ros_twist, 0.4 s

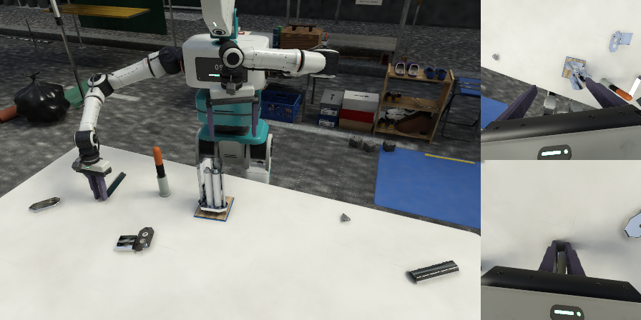R 467 -448 15, 8 0 -100, -11 -99 -1, 23. L 442 103 340, -1 -1 -100, 33 -95 1, 126. Base. Camera 1342 302 887, -80 -16 -58, -18 98 -2

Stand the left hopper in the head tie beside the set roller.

right_twist: {linear: {x: -0.152, y: -0.007, z: -0.005}, angular: {x: 0.00, y: 0.17, z: -0.14}}
right_gripper: {position: 0.023}
left_twist: {linear: {x: 0.000, y: 0.000, z: 0.000}, angular: {x: 0.00, y: 0.00, z: 0.00}}
left_gripper: {position: 0.126}
cmd_vel: {linear: {x: 0.000, y: 0.000}, angular: {z: 0.000}}
